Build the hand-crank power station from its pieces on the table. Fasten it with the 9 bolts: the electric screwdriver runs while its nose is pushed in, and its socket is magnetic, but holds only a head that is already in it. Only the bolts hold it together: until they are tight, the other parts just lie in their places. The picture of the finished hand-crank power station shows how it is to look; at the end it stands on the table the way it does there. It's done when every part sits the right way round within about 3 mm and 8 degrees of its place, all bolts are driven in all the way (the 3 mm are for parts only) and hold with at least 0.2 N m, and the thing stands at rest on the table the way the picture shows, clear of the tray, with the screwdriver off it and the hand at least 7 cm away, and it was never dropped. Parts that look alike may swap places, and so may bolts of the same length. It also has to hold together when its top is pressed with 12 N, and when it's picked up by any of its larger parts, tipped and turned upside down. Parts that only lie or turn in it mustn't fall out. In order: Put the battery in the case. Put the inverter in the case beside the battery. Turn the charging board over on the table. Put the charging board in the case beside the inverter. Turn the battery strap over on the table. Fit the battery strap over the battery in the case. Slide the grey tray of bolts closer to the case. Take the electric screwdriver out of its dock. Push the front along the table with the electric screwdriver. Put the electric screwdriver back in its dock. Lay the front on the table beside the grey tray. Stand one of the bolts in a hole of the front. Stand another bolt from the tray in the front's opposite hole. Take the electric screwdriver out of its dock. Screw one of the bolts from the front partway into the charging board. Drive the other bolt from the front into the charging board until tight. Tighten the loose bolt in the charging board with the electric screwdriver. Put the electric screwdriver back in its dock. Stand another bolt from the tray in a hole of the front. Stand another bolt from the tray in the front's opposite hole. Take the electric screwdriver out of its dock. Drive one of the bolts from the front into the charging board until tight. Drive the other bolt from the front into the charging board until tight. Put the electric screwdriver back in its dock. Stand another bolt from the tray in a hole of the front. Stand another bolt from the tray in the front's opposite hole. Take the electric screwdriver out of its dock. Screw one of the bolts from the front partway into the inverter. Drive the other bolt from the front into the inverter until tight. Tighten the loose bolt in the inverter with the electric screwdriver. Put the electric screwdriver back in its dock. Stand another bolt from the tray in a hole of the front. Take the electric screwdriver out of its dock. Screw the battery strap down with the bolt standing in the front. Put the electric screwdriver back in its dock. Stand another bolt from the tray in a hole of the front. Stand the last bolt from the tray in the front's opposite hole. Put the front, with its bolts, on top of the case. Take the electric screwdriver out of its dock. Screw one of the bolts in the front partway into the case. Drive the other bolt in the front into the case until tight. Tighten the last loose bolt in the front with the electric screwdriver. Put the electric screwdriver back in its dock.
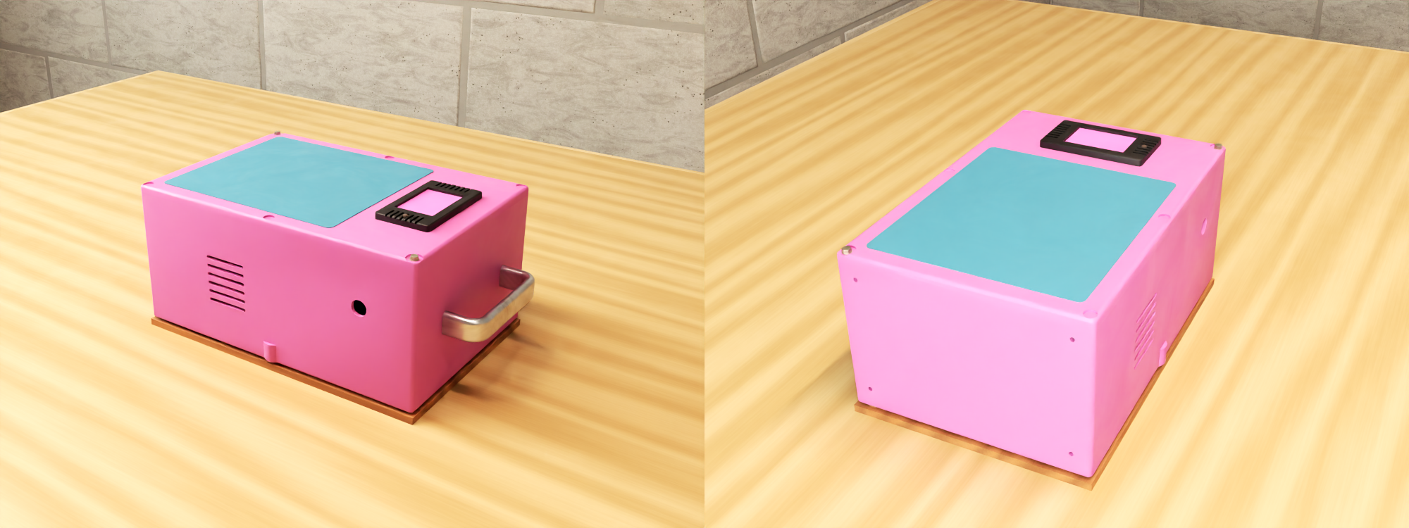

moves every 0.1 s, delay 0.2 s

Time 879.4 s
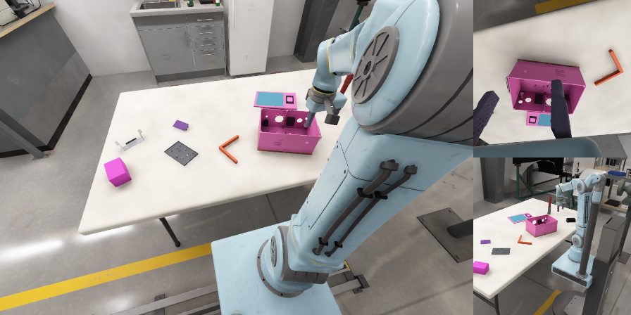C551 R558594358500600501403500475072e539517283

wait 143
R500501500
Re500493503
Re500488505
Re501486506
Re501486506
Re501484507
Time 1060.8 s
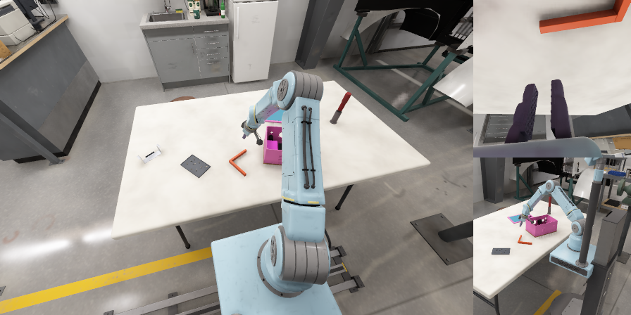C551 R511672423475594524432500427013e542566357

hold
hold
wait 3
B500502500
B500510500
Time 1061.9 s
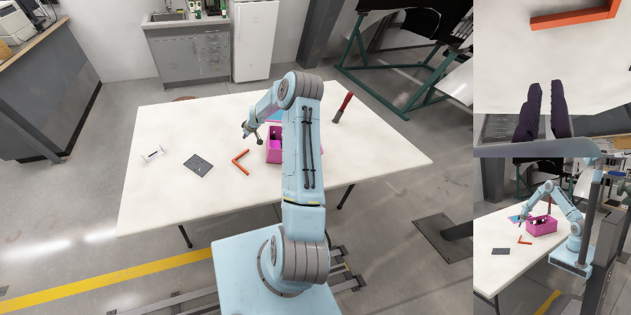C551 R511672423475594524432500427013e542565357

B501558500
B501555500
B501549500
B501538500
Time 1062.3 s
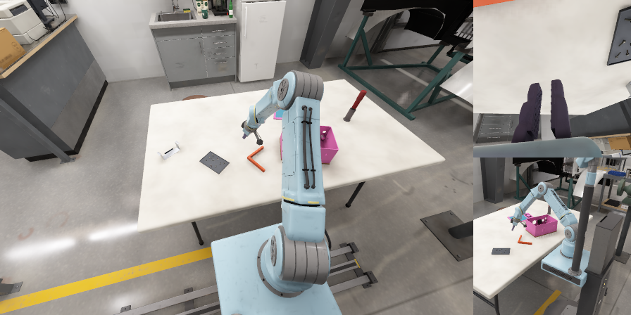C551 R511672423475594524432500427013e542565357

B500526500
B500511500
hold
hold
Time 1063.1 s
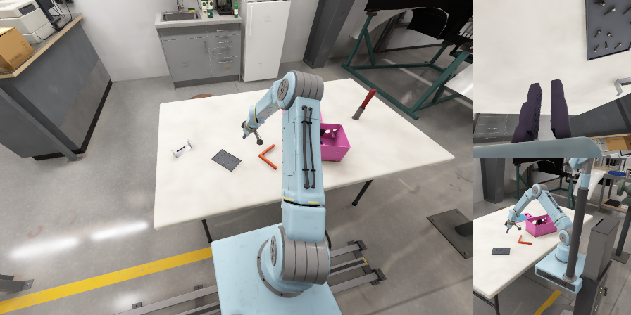C551 R511672423475594524432500427013e542565357

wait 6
R498500500
R489501500
R477502500501500501500
R464504499502500502500
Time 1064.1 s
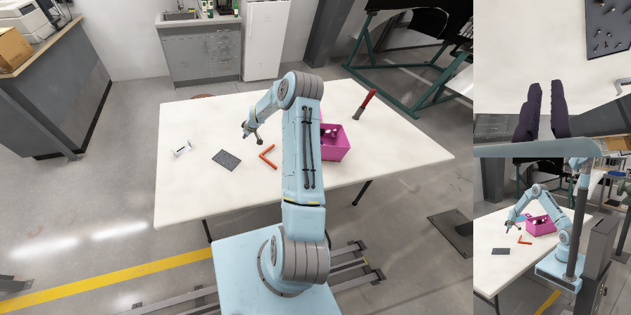C551 R509672423475594524432500427013e540566357

R455506499502500502500
R449506500502500502500
R448506500503500503500
R448505500503500503500
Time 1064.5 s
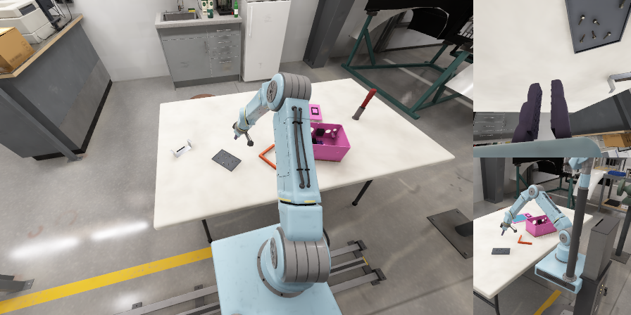C551 R493674423472593526432500427013e529568359

R446505501503500503500
R445506501502500502500
R447505500502500502500
R447503499503500503500
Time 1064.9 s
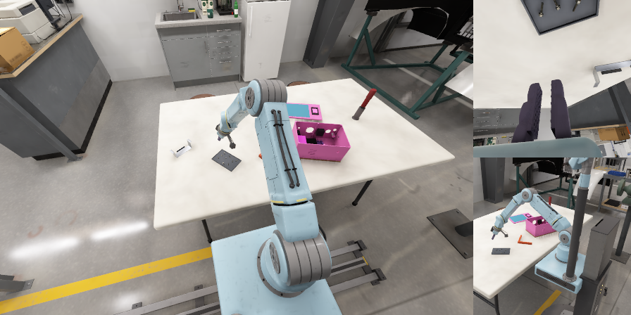C551 R470677423468590530432500427013e514573359

R448502498503500503500
R450504498503500503500
R455506499
R467509501501501501500
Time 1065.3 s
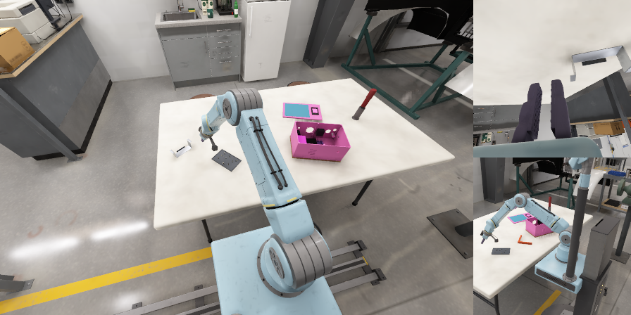C551 R447678422465588533432500427013e498579356

R479509503501500501500
R491506502501500501500
R497502501
hold
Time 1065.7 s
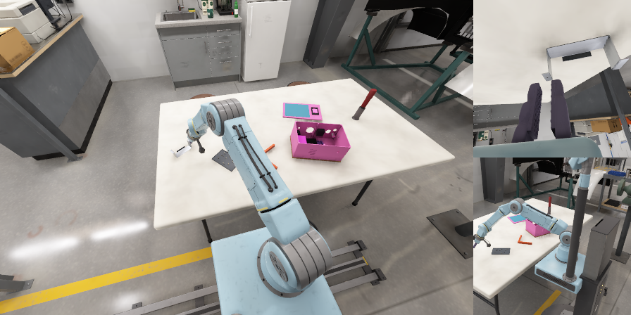C551 R434682423463586534432500427013e491585355

hold
hold
hold
hold
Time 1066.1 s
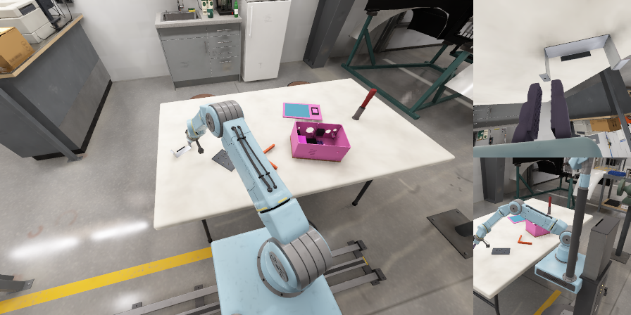C551 R434682423463586535432500427013e491586355

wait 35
R500502501
R498508504
R496514508499499500500
R495516509
R496516508499500500500
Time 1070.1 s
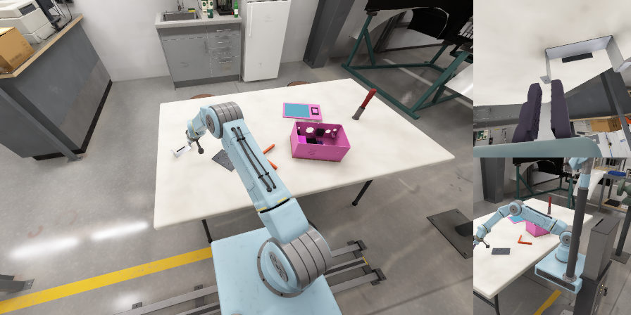C551 R433685425463587534432500426013e490590357

R496513505
R496511504
R497509503
R497509503
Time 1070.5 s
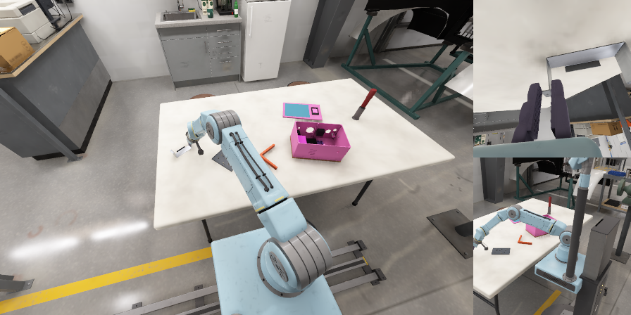C551 R431691428463587533432499426013e489597358

R496508504
R496508503
R496509503
R496509503
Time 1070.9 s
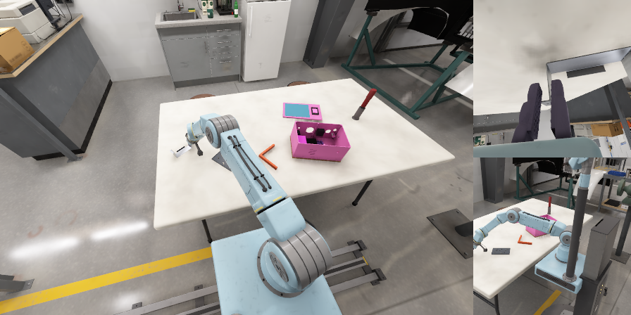C551 R430695429463587533432499426013e488603358

R497510502
R497508503
R498505502
hold
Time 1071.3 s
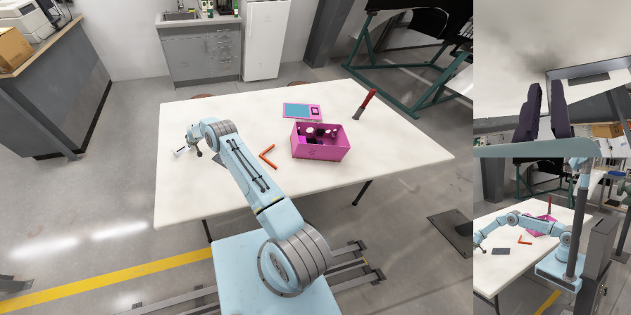C551 R429698430463587533432499426013e487608358

hold
hold
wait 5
R500500500500500500487
hold
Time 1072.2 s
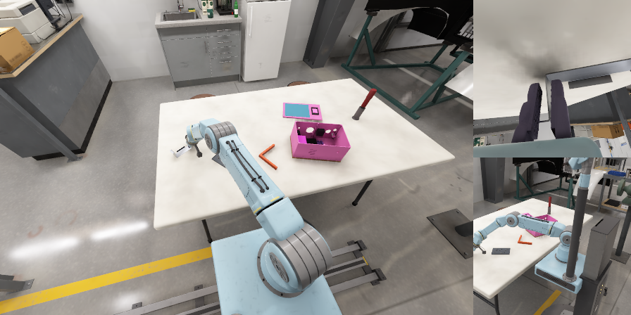C551 R429699430463587533432499426013e487609358

hold
hold
hold
hold
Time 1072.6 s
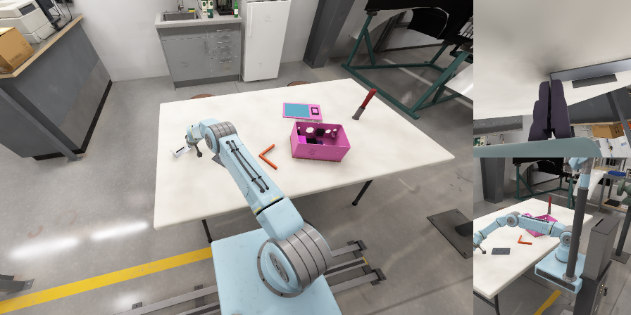C551 R429699431463587533432499426001e487609358

hold
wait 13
R500496499499500501500
R501487498498501501500
R502482494494504503500
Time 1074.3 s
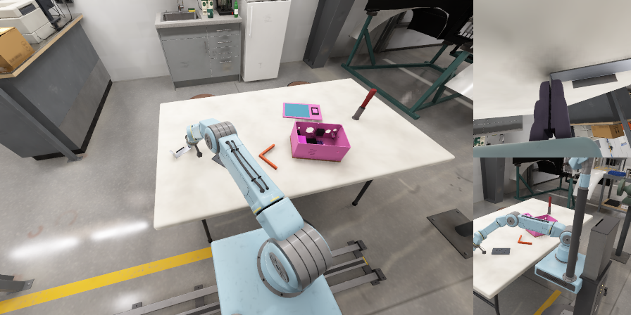C551 R429698430463587533432499426000e487608358

R503485486486509507500
R505492481478514510500
R506496478473517510500
R506498475471518509500
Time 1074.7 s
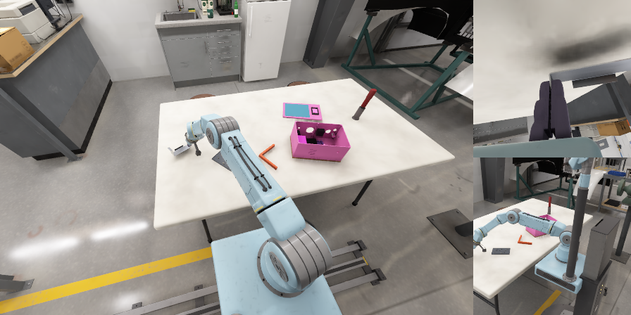C551 R430693425458588521424479438000e491602360

R506498474470518508500
R506498474470517507500
R506498474469517506500
R506498473468517504500
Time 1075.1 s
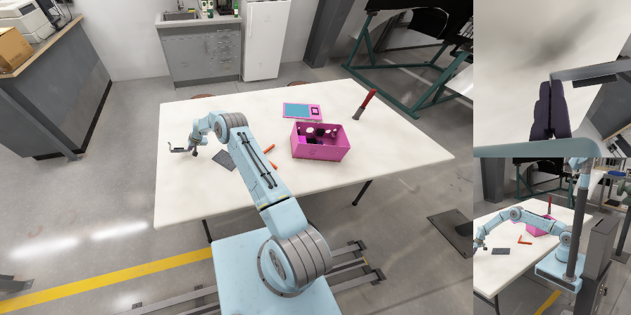C551 R432692416451587499417453470000e497601363

R507497473467517502500
R507497474467516500500
R508497474467515499500
R508497473467514498500
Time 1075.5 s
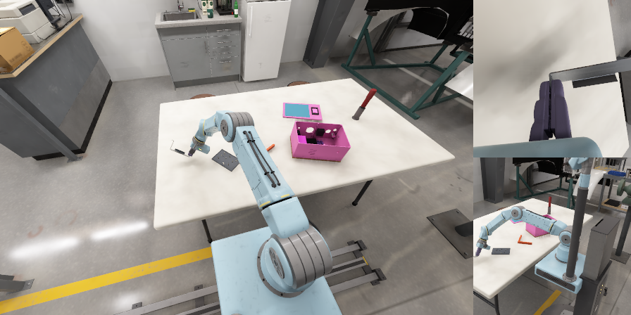C551 R435691404443578473418445516000e502602364

R508498474467512497500
R508498474466511495500
R507497475467510494500
R506498478471508495500
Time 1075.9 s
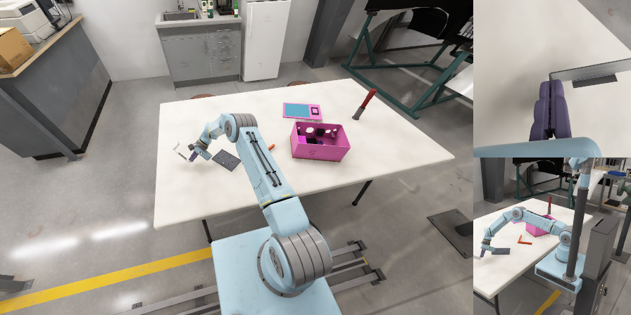C551 R438689391438559448424471558000e504606366

R506503483476506495500
R504507489484504497500
R502511494491502498500
R501511497
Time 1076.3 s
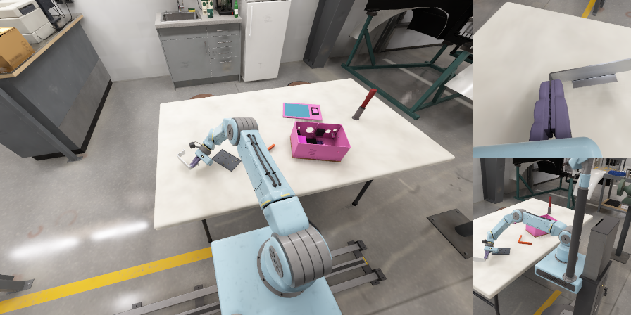C551 R440690384436544437429498571000e505612367

hold
hold
hold
hold
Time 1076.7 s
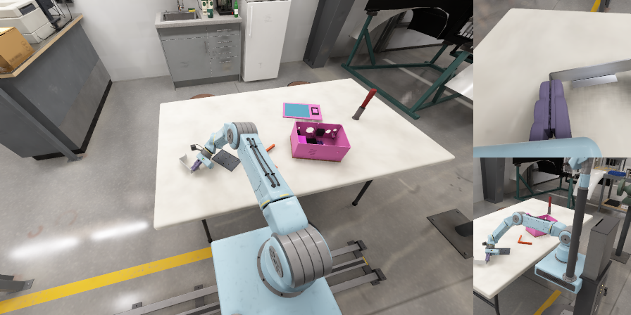C551 R441693383436541436430502571000e505615367

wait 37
R500500500
R499501500501499500500
R499501500501499499500
hold
hold
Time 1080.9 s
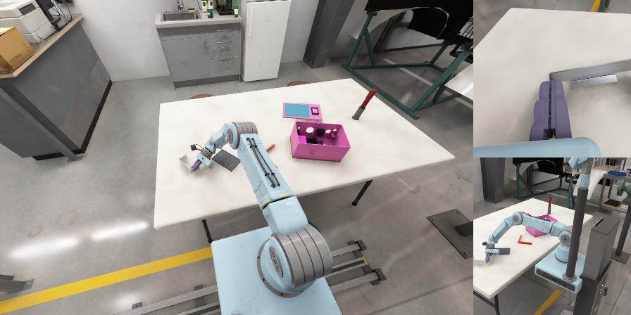C551 R440693383436542435429502571000e505615367

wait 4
R500501500
R500502500
R500503500
R500503500
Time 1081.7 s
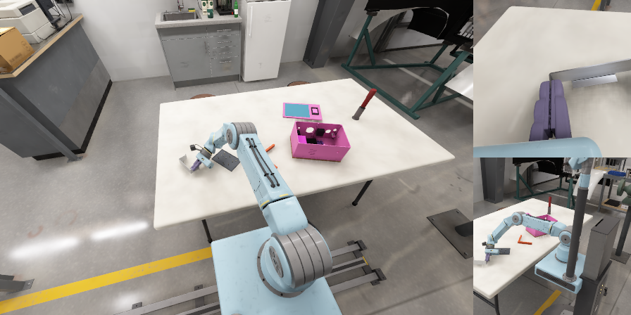C551 R440693383437543435429502571000e504615367

R500503500
R500503500
R499503500
R500500500
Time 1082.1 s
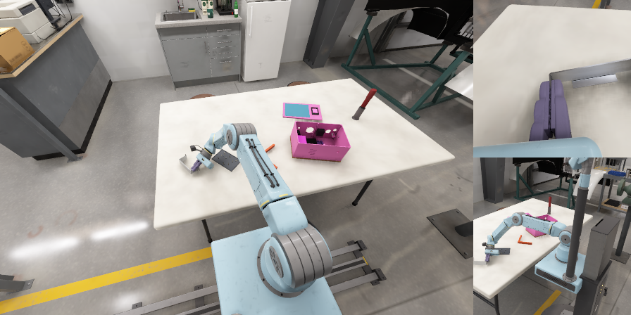C551 R440695383437543436429502571000e504616367

hold
hold
R500500500
hold
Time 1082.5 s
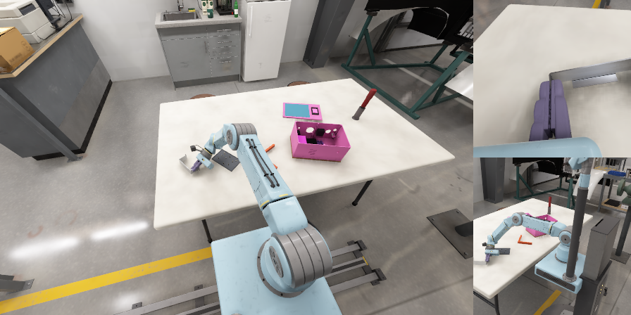C551 R440694383437543436429502571000e504616367

hold
hold
hold
R500500500500500499514
R500500500500500499504
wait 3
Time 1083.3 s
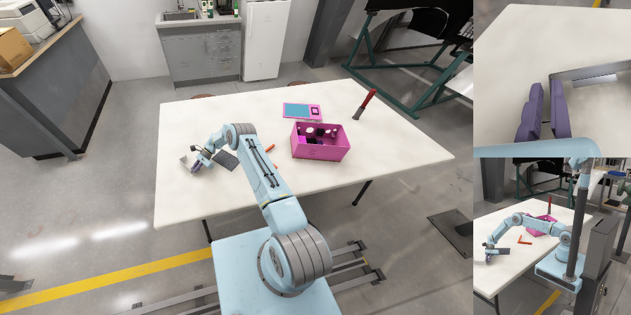C551 R440694383437543436429502571013e504616367

hold
R499500500
R498500501
R499499503
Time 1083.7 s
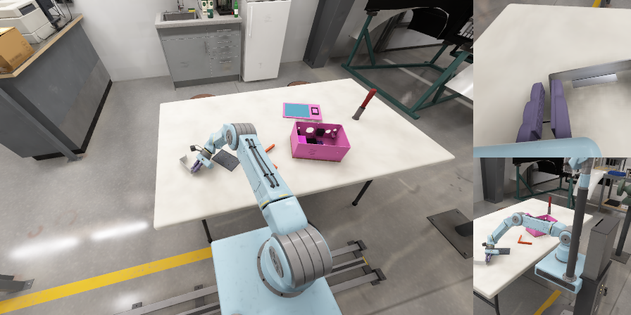C551 R440694383437543436429502571010e504616367

R502497506
R506494508
R508493509
R510491510
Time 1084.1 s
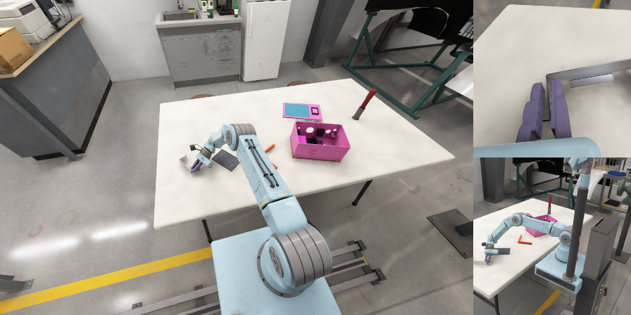C551 R441694385437543435429502571010e505616367

R513490513
R514489514
R514489514
R512491512
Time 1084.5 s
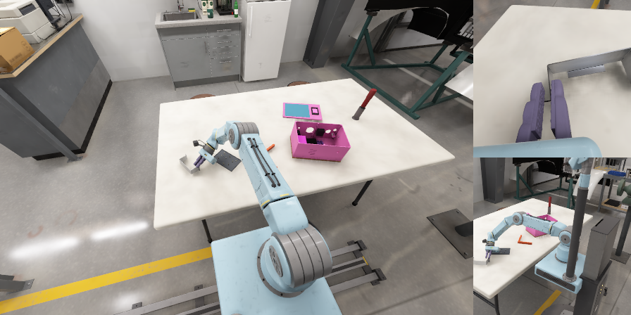C551 R446689391437543435429503571010e508615368

R506495506
hold
R499500500
hold
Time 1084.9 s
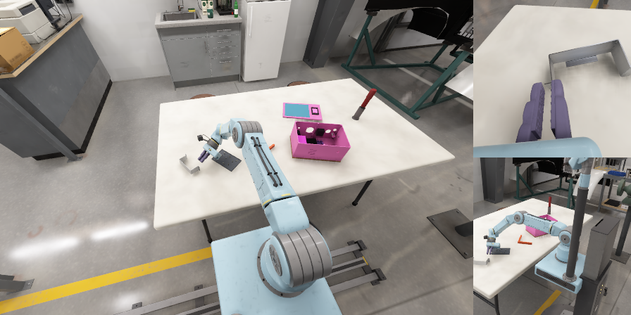C551 R449687394437543436429502571010e510615368

hold
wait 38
R499500499503500498500
R497500496508500493500
R493500493514500486500
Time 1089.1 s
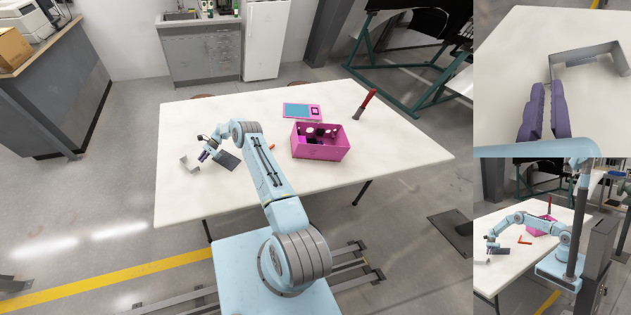C551 R449687394437544436429502571010e509614368

R491501492519500481500
R491501491522500478504
R492501491523500477500
R492500491523500477500
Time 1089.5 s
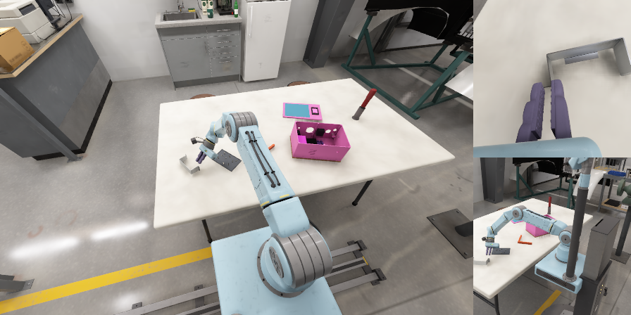C551 R446687391450569449430502571010e498595362

R492498491524500476500
R492497492524500476500
R491497492523500477500
R491497492523500477500
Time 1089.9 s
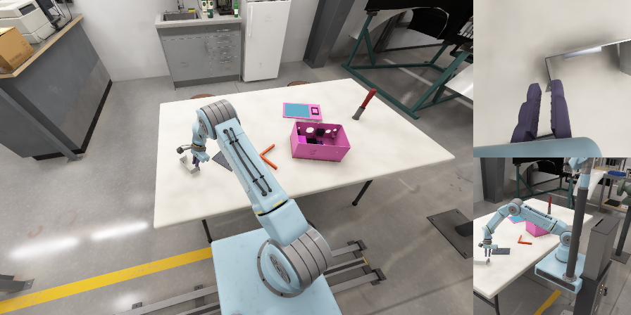C551 R443687387478595478431501572014e478580344

R492495492524499476503e451501444
R492495491524499477503e455509445
R493496492523500478500
R493499493520500480495
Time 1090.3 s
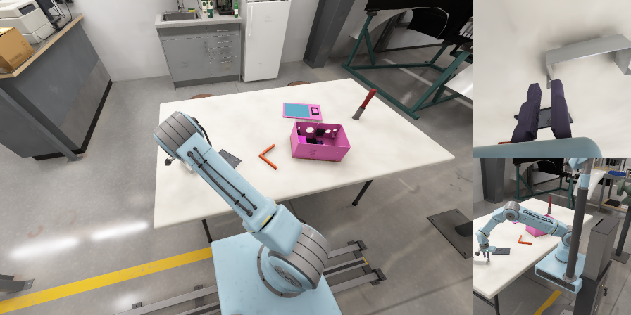C551 R439684384511599512430500572017e457579321

R495503497515500485500
R500506501509501491500
hold
R501502500501500499500
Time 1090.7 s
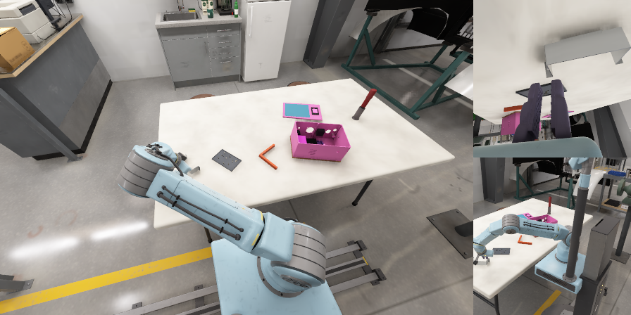C551 R437685382535587536430498572013e445590304

R500501500
hold
hold
hold
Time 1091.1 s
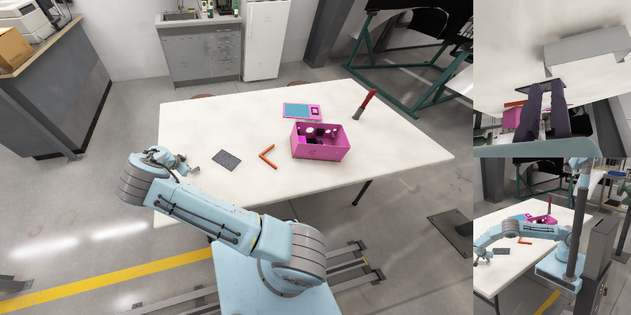C551 R437685382536586537430498572013e444591304

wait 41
R502503501
R505510504499499499500
R507514506
R506512506499499500500
